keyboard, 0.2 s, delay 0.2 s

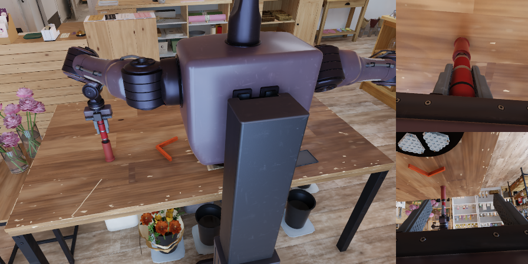R 207 602 982, -75 64 -15, 20 0 -98, 100. L -444 711 1030, 0 100 0, 98 0 19, 29. Base. Camera 1644, -1 58 82, 100 1 0

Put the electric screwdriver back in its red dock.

L> a1 f3 x29
